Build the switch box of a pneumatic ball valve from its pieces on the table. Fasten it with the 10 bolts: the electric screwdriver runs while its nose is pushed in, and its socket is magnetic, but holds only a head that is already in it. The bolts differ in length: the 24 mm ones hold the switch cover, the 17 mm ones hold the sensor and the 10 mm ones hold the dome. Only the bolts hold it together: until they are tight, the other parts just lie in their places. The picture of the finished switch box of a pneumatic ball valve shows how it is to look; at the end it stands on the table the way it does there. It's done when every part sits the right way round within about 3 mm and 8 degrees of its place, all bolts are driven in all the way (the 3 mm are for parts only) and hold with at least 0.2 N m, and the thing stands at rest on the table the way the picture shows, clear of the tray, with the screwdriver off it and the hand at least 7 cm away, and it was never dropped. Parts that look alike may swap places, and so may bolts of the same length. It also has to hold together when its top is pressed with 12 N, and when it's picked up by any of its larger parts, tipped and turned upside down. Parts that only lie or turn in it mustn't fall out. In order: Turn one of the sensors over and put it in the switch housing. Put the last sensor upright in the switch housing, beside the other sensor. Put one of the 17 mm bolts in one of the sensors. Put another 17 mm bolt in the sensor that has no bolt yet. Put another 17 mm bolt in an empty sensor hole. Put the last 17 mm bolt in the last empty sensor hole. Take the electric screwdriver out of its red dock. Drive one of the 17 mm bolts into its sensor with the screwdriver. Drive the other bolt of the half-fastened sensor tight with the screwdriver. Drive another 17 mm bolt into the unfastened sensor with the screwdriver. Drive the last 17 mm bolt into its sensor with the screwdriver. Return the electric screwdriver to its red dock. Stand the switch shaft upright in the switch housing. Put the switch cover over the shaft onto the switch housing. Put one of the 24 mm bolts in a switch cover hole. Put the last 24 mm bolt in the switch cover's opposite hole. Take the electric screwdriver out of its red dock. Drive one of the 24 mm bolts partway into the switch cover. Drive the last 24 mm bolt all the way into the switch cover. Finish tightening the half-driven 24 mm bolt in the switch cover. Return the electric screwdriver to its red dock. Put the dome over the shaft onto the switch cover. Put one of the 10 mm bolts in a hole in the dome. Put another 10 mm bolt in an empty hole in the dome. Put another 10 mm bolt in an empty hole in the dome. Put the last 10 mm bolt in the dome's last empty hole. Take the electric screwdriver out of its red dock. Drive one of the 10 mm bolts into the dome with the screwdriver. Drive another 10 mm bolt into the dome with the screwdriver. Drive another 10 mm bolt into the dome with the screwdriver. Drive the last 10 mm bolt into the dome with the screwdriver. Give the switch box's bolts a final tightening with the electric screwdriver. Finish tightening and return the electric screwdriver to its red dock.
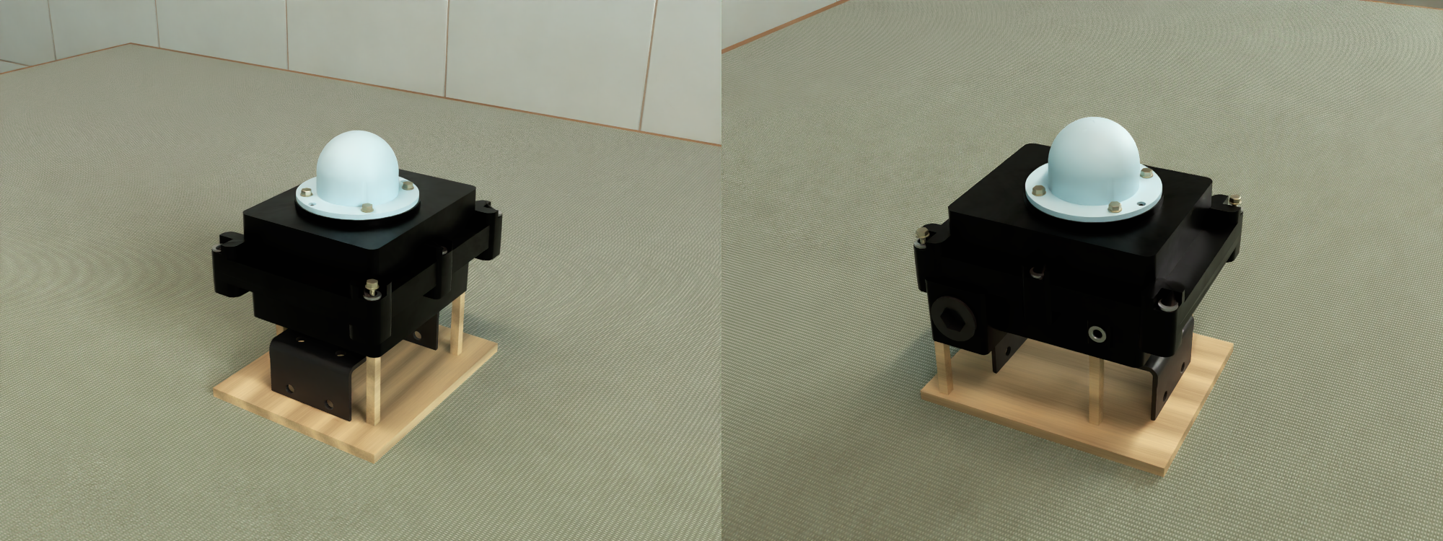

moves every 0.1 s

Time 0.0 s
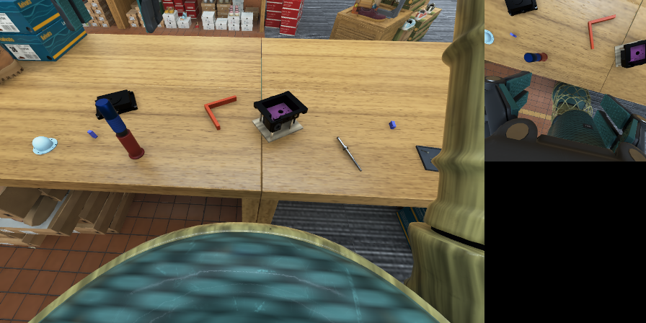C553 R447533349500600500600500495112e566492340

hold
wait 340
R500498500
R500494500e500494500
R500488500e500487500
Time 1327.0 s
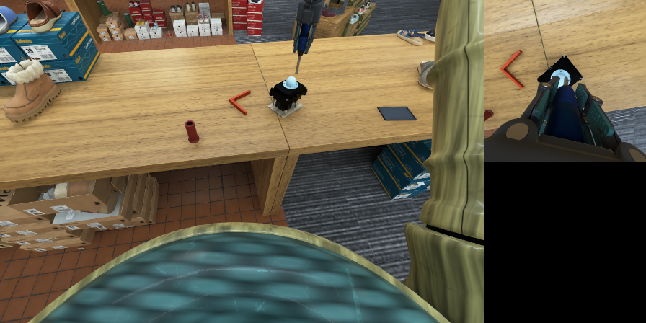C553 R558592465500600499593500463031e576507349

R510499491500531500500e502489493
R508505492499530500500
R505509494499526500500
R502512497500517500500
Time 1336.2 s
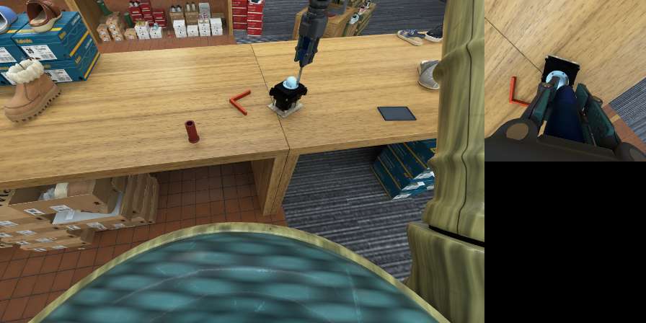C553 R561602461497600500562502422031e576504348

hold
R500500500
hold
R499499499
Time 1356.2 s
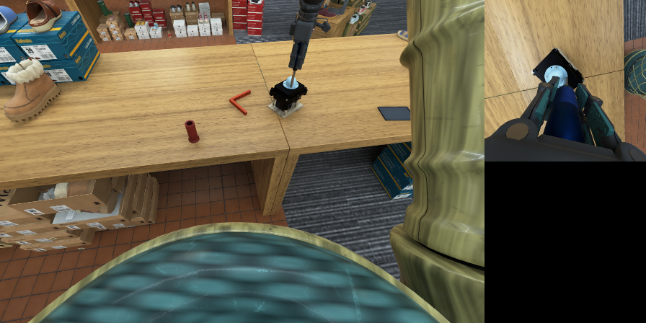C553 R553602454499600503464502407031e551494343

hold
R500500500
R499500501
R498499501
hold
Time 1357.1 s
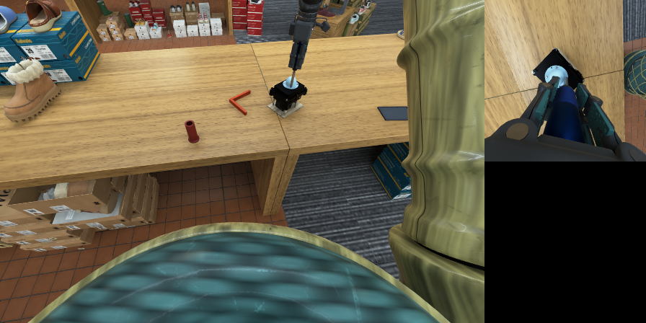C553 R553602454499600502464502407031e551495343

R499499499
Re472502500
R500500499
R498503500
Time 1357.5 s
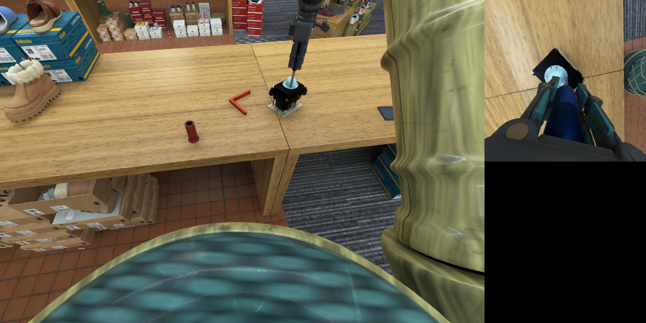C553 R553602454499600502464502407031e544495343

R500505500
R501506500
hold
R499505500
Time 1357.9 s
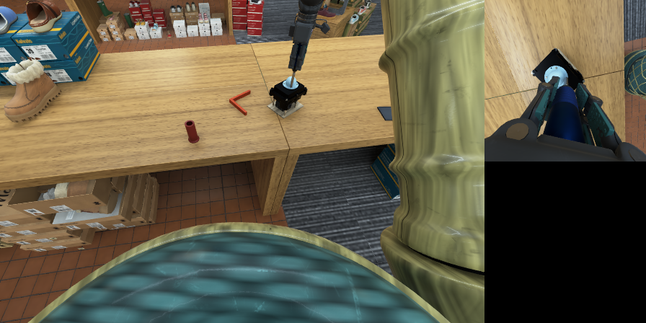C553 R553603454500600502464502407031e544496344

R499506499
hold
R499506500
R499506500
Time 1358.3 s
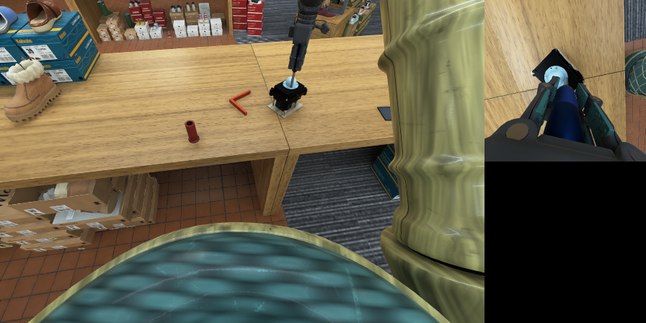C553 R553603455500600502464502407031e543496344

hold
R499507500
hold
hold
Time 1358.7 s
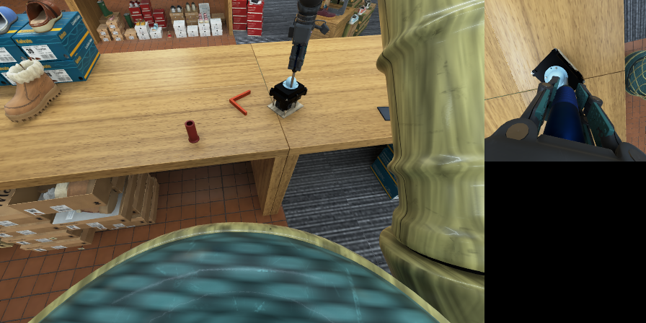C553 R553603455500600502464502407031e543496344

hold
R500507500
hold
R499507500
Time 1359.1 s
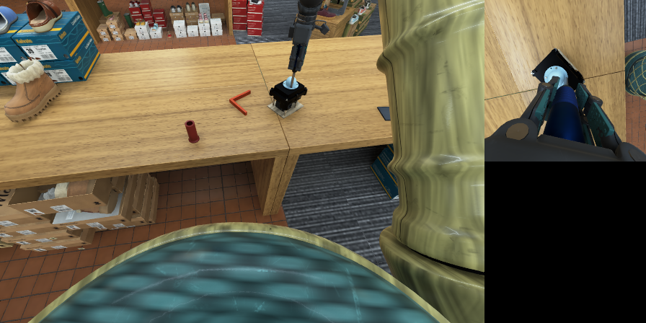C553 R553604455500600502464502407031e544496344

R499507500
hold
R499508500
hold
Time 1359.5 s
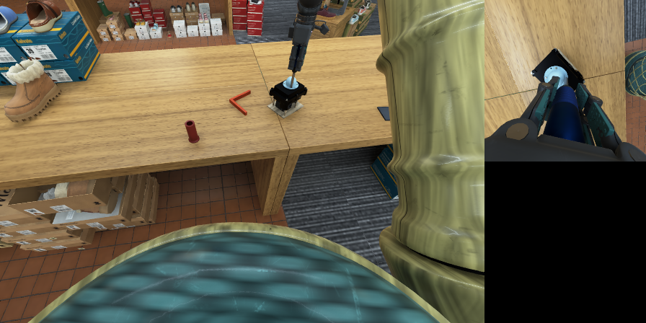C553 R553604455500600502464502407031e543496344

hold
hold
hold
hold
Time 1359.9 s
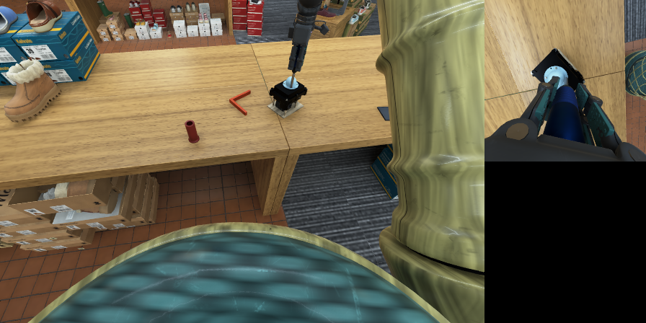C553 R553604455500600502464502407031e543496345

hold
hold
hold
hold
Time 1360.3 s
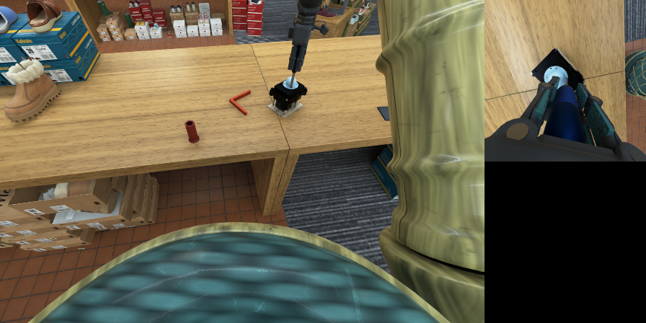C553 R553604455500600502464502407031e543496345

hold
hold
hold
hold
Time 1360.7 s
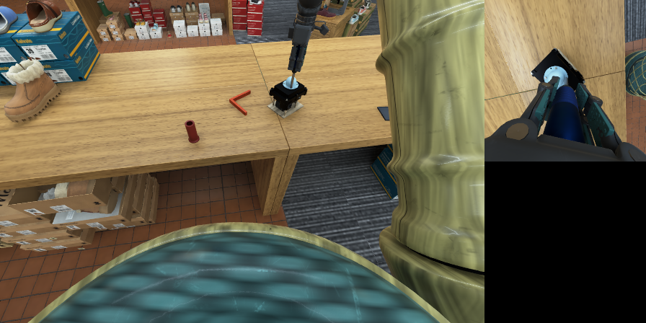C553 R553604455500600502464502407031e543496345

R499507500
R499507500500501501500
hold
R499508500
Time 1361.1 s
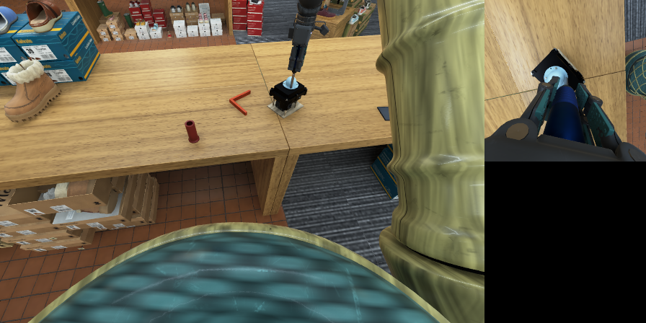C553 R553604455500600502463502407031e543496345

hold
hold
R499507500
hold
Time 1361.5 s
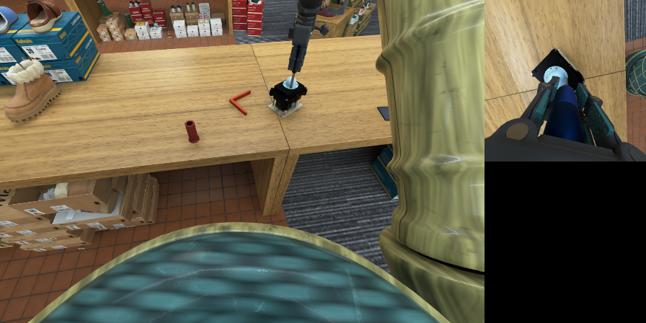C553 R553604455500600502463502407031e543496345

hold
hold
hold
hold
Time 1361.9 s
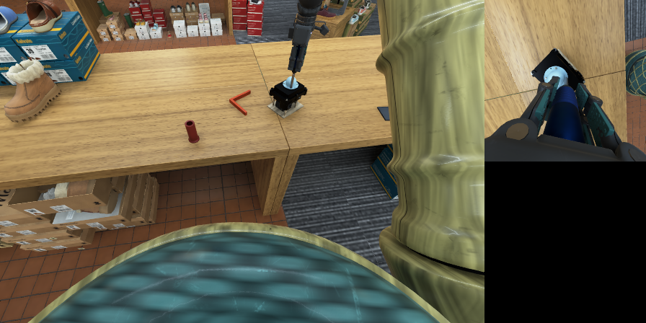C553 R553604455500600502463502407031e543496345

Re476508502
hold
hold
hold
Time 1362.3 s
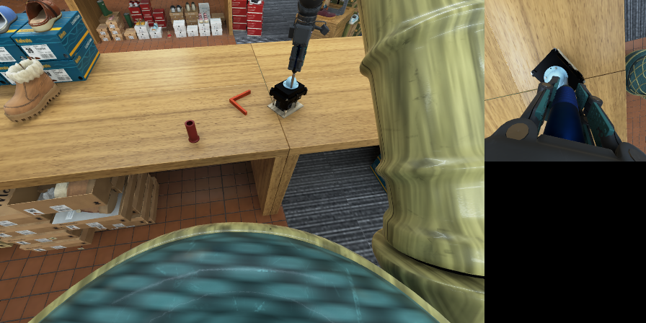C553 R553604455500600502463502407031e537498345

hold
hold
hold
hold
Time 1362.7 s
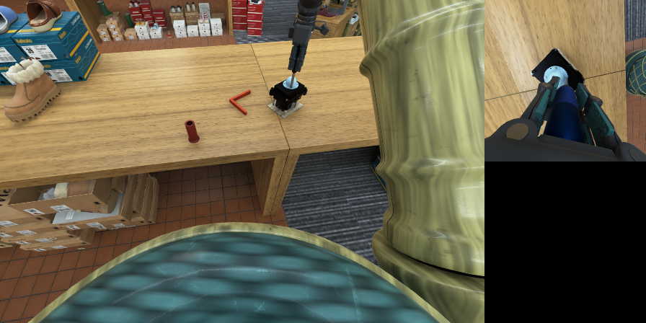C553 R553604455500600502463502407031e537498345

hold
hold
hold
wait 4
R499506500
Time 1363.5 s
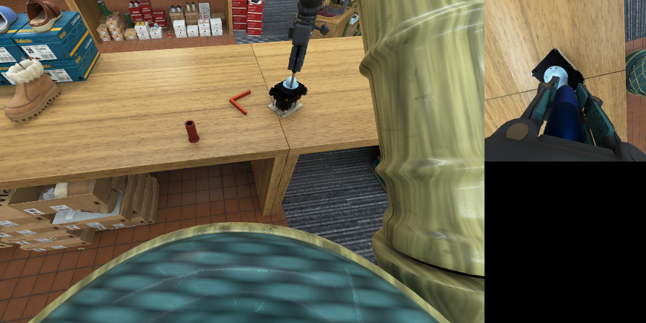C553 R553604455500600502463502407031e537498345

R499500500
R499494500
R499490500
R499486499500498500500
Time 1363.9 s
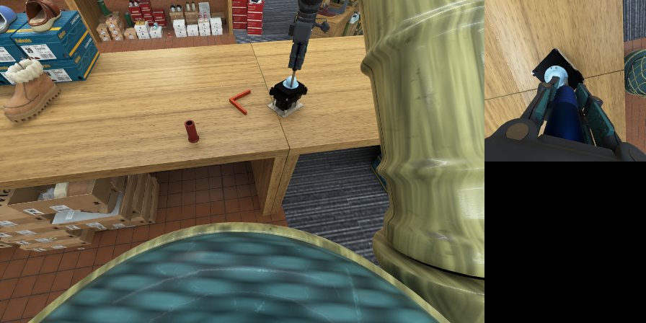C553 R552601454500600502464502407031e537497343

R498483495500495500500
R498488490500491500500
R497496487500486501500
R497503485500483501500
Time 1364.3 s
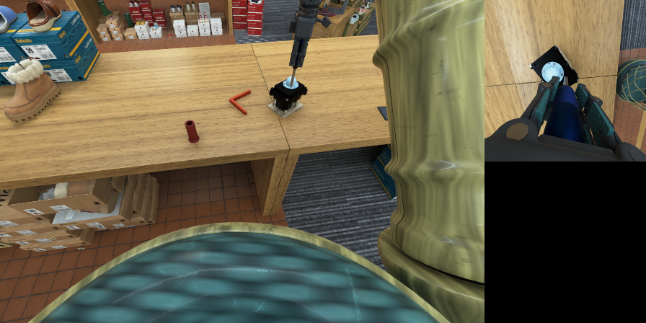C553 R551598450499600502479502402031e538492340

R496506484500482500500
R496505483500482500500
R495505482500481500500
R496506484500483500500
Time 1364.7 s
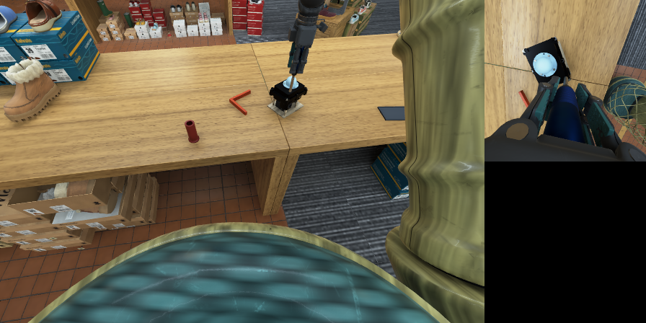C553 R550601443498600502507502400031e541487336

R497509490499489500500
R498511496499495500500
R498507498500498500500
hold
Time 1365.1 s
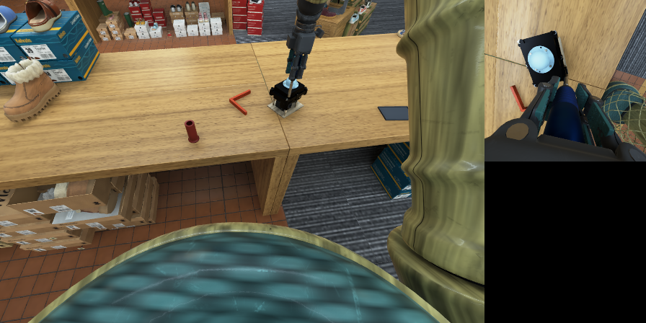C553 R549605441498600501515502401031e543486336

R500497499
hold
hold
hold
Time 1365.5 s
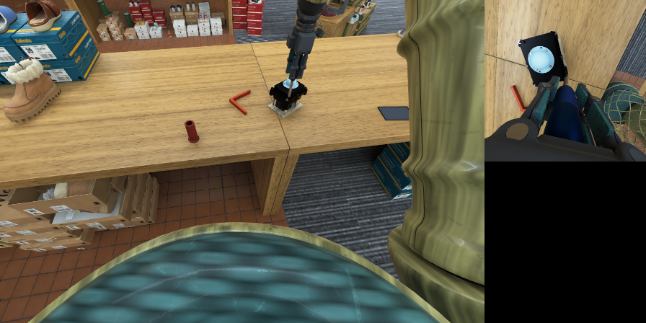C553 R549605441498600502515502401031e543486336

hold
hold
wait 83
R499500499
R497501498
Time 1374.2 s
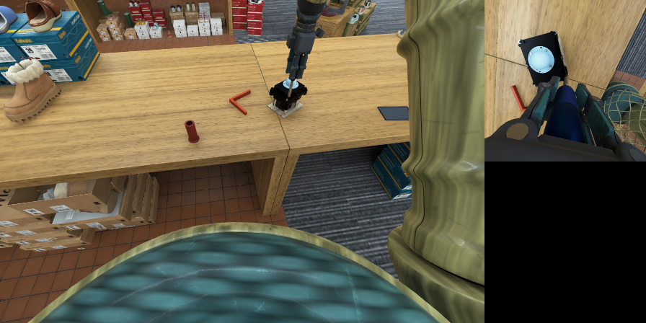C553 R549605441498600502515502401031e543486336

R496502498
R496502498
R497502499
R499502499
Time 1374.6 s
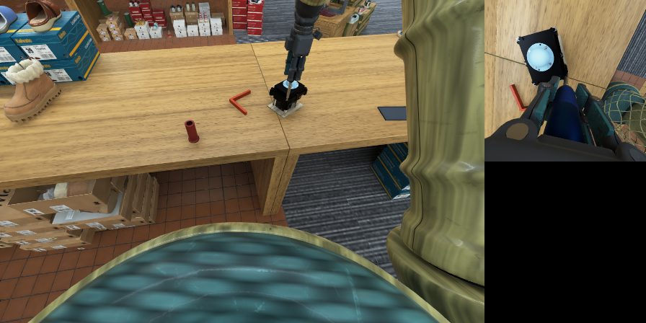C553 R547606440498600502515502401031e542487336

R500501500
R501501500
hold
R500499499
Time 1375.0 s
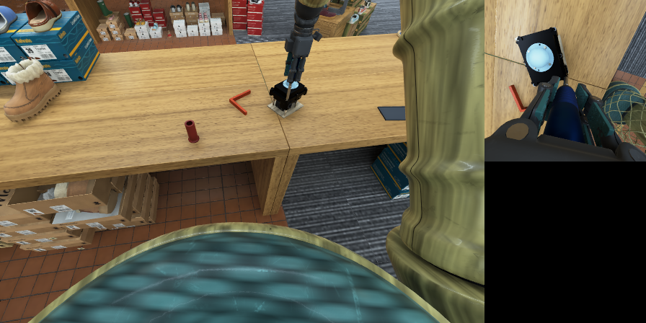C553 R548608440498600502515502401031e542487337

hold
hold
hold
R499500499
R498500499
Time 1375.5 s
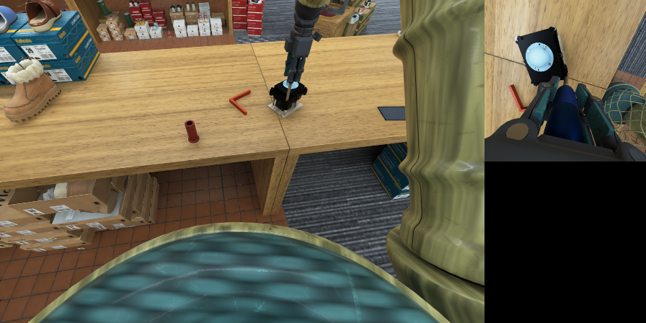C553 R547608440498600502515502401031e542487337

R498500499
R499500500
R499501500
hold
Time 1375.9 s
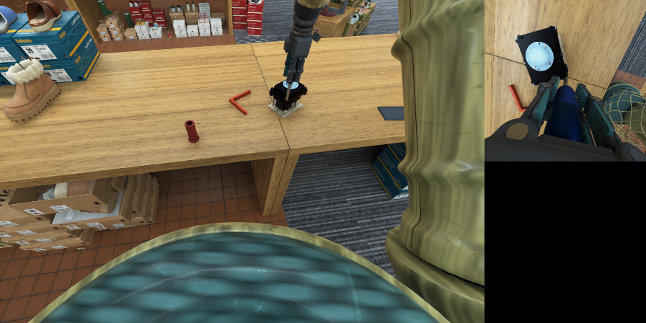C553 R547608440499600502515502401031e541487337

R499501499
R499501498
R500501498
R502500499
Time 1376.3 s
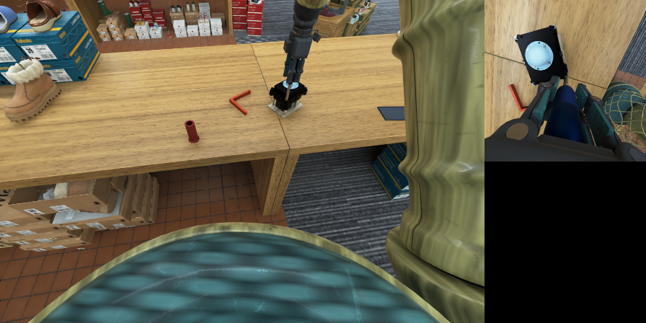C553 R547608440498600502515502401031e541487337

hold
R502500501499500500500
R501500502
R499500502
